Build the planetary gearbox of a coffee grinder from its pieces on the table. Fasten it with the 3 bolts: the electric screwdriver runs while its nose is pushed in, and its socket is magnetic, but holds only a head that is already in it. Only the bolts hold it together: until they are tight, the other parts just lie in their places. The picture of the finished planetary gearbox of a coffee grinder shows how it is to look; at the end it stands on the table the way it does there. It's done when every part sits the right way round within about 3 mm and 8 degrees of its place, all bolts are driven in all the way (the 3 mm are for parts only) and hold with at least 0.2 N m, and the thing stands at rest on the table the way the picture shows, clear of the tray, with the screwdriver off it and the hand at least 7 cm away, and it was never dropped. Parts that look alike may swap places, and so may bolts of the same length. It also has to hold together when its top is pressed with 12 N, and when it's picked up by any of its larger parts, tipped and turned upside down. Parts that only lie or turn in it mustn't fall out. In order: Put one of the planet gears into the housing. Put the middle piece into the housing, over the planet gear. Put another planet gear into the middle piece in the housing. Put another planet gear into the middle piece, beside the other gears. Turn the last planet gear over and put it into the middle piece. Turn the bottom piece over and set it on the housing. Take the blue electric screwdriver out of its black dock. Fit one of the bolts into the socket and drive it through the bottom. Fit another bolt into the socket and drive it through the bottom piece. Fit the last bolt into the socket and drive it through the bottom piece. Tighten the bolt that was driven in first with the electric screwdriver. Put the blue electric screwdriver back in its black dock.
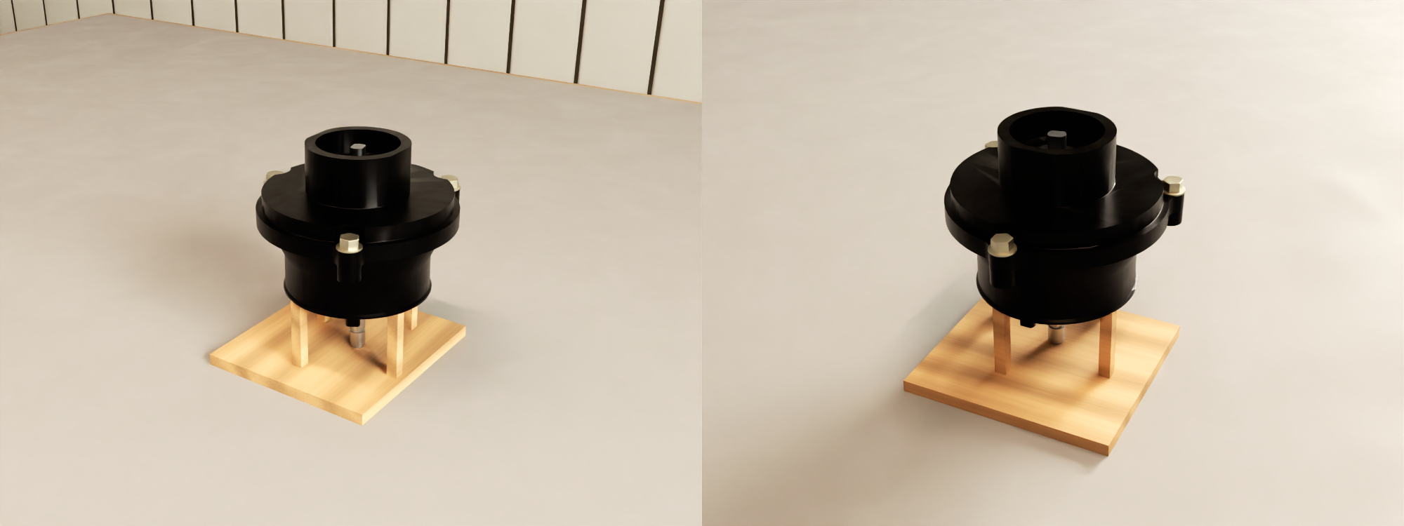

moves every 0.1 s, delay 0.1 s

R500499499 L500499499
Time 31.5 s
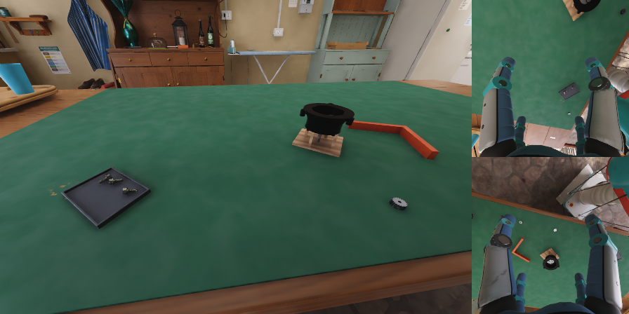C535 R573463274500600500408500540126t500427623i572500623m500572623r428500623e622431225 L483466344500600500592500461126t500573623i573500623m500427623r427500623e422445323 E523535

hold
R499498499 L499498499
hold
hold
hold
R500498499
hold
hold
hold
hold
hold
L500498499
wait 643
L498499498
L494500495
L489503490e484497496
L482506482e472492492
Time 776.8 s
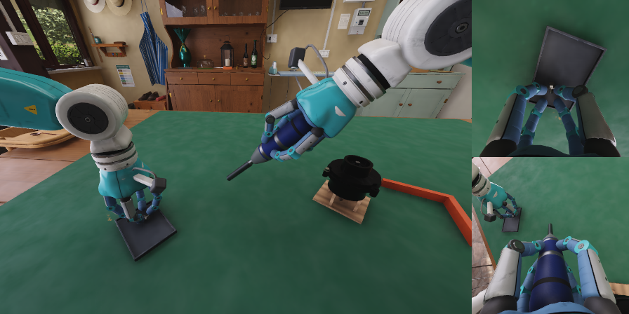C531 R520534320442576529581558509027t500480622i521500622m500520623r479500622e618498278 L451570312499600500533500406019t500516623i516500623m500484623r483500623e390493283 E500532

R482524455517492514500i460505467m499457461r541505465
R486523453517493513500i460505467m499457461r541505465
R487521453517493512500i460505467m499457461r541505465e500551438
R488518458515495510500i460505467m499457461r541505465e493547435 Lt500501500
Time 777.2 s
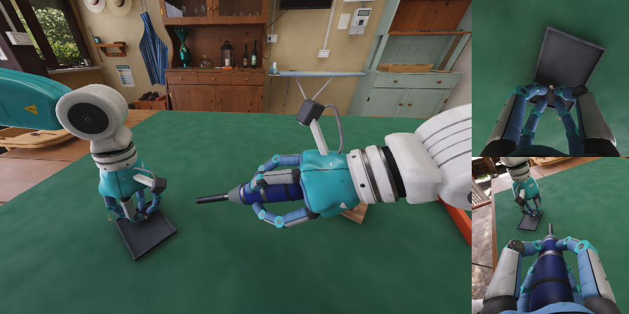C531 R510547299422550537562568538027t500480622i521500622m500520623r479500622e621519260 L451570312500600500533500406019t500516623i516500623m500484623r483500623e390493283 E500532

R488516466513497508500i460505467m499456461r541505465e489537442
R485514480509498506500i460505467m499457461r541505465e484527462
R481512494505499503500i460505467m499457461r541505465e479520481
R479509504i460505466m499457461r541505465e476516495
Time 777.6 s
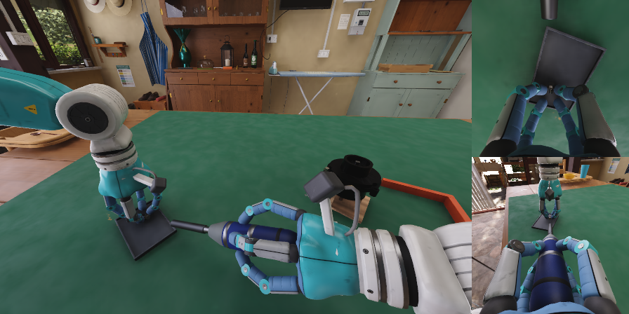C531 R505553287416535541553567552027t500480622i521500622m500520623r479500622e616536236 L451570312499600500533500406019t500517623i516500623m500484623r484500623e390493283 E500532

R479507509i460505466m499457461r541505465e475514501
R481506511i460505467m499457461r541505465e476512503
R483505511i460505467m499457461r541505466e478510503
R487504508i460505467m499457461r541505466e483507501 Lt500499500
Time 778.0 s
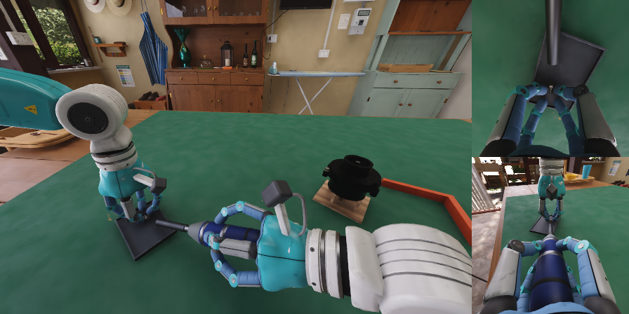C531 R495558291415534541552567553027t500480622i521500622m500520623r479500622e605542235 L451570312499600500533500406020t500517623i516500623m500484623r484500623e390493283 E500532

R492502504i460505467m499457461r541505465
Ri460505467m499457461r541505465e495502499
R500498500i460505467m499456461r541505465
Ri460505467m499456461r541505466
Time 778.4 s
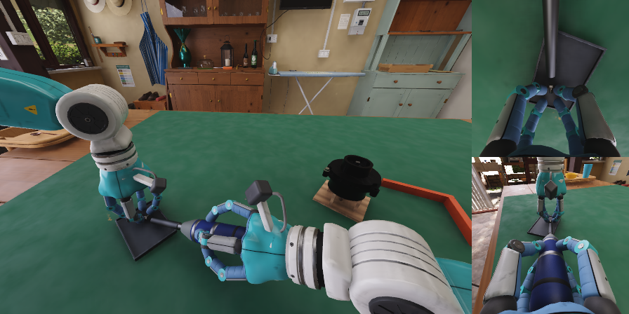C531 R492560293415534541552567553027t500480622i521500622m500520623r479500622e600544236 L451570312499600500533500406019t500516623i516500623m500484623r484500623e390493283 E500532

Ri460505467m499457461r541505465
Ri460505467m499457461r541505465 Lt500501500
Ri460505467m499457461r541505465 Lt500495500i495500500m500505500r505500500
Ri460505467m499457461r541505465
Ri460505467m499457461r541505465 Lt500495500i495500500m500505500r505500500
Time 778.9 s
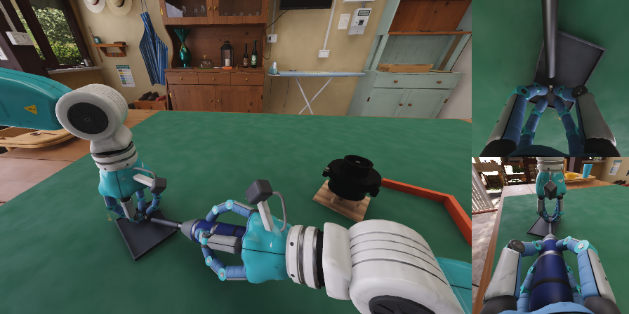C531 R492560293415534541552567553027t500480622i521500622m500520623r479500622e600544235 L451570312499600500533500406015t500514623i515500623m500485623r485500623e390493283 E500532

Ri460505467m499457461r541505465 Lt500495500i495500500m500505500r506500500
Ri460505467m499457461r541505465 Lt500495500i495500500m500505500r505500500
Ri460505467m499457461r541505465 Lt500495500i495500500m500505500r505500500
Ri460505467m499457461r541505465 Lt500494500i500500499m500506500r506500500
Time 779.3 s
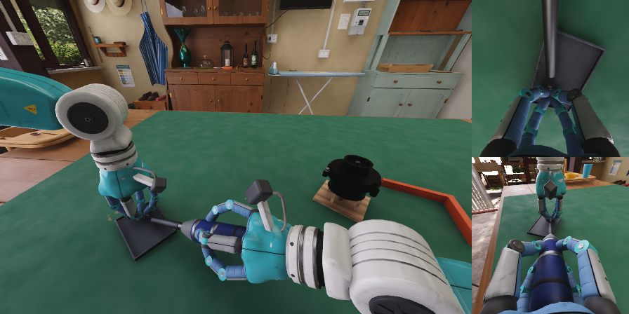C531 R492560293415534541552567553027t500480622i521500622m500520623r479500622e600544236 L451570312500600500533500406004t500509624i510500624m500491624r491500624e390493283 E500532

Ri460505467m499457461r541505465 Lt500495499i498500499m500505499r505500499
Ri460505467m499457461r541505465 Lt500495497i493500496m500506496r507500496
Ri460505467m499457461r541505465 Lt500494495i489500495m500509494r509500494
Ri460505467m499457461r541505465 Lr509500494
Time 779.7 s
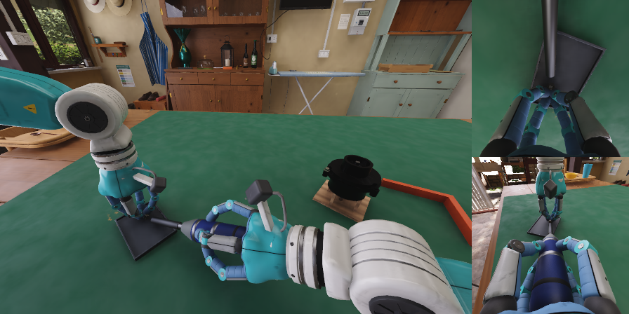C531 R492560293415534541552567553027t500480622i521500622m500520623r479500622e600544236 L451570312500600500533500406000t500507624i509500623m500493624r493500624e390493283 E500532

Ri460505467m499457461r541505465 Lt500493496i489500495m500510495r511500494
Ri460505467m499457461r541505465 Lt500493497
Ri460505467m499457461r541505465
Ri460505467m499457461r541505465 Lt500492496i488500494m500511494r512500494
Ri460505467m499457461r541505465
Ri460505467m499457461r541505465
Ri460505467m499457461r541505465
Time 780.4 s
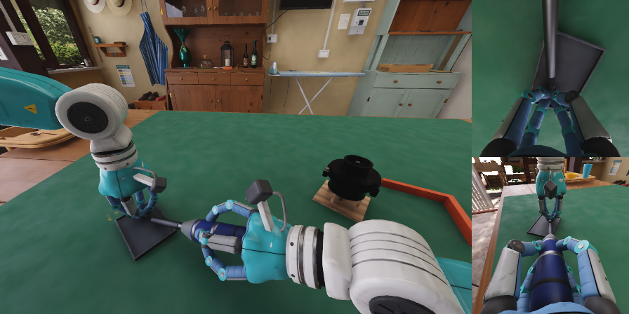C531 R492560293415534541552567553027t500480622i521500622m500520623r479500622e600544235 L451570312500600500533500406000t500506623i507500623m500494623r493500624e390493283 E500532

Ri460505467m499457461r541505465
Ri460505467m499457461r541505465
Ri460505467m499457461r541505465
Ri460505467m499457461r541505465
Ri460505467m499457461r541505465
Ri460505467m499457461r541505465
Ri460505467m499457461r541505465
Ri460505467m499457461r541505465
Ri460505467m499457461r541505465
Ri460505467m499457461r541505465
Ri460505467m499457461r541505465
Ri460505467m499457461r541505465
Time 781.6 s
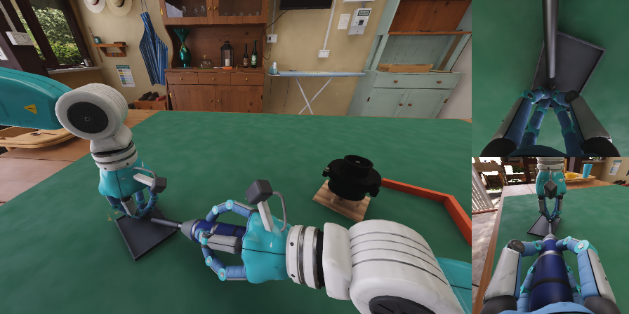C531 R492560293415534541552567553027t500480622i521500622m500520623r479500622e600544235 L451570312500600500533500406000t500506623i507500623m500494623r493500624e390493283 E500532

Ri460505467m499457461r541505465
Ri460505467m499457461r541505465
Rt500527483i460505467m499457461r541505465
Ri460505467m499457461r541505465
Ri460505467m499457461r541505465
Ri460505467m499456461r541505465
Ri460505467m499456461r541505465
Ri460505467m499457461r541505465
Ri460505467m499457461r541505465
Ri460505467m499457461r541505465
Ri460505467m499457461r541505465
Ri460505467m499457461r541505465
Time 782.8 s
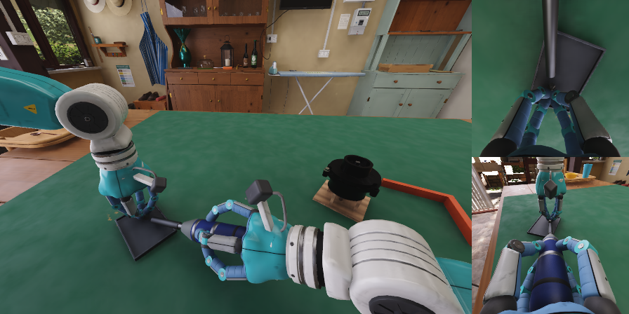C531 R492560293415534541552567553027t500480622i521500622m500520623r479500622e600544235 L451570312500600500533500406000t500506623i507500623m500494623r493500624e390493283 E500532

Ri460505467m499457461r541505465
Ri460505467m499457461r541505465
Ri460505467m499457461r541505465
Ri460505467m499457461r541505465
Ri460505467m499457461r541505465
Ri460505467m499457461r541505465
Ri460505467m499457461r541505465
Ri460505467m499457461r541505465
Ri460505467m499457461r541505465
Ri460505467m499457461r541505465
Ri460505467m499457461r541505465
Ri460505467m499457461r541505465
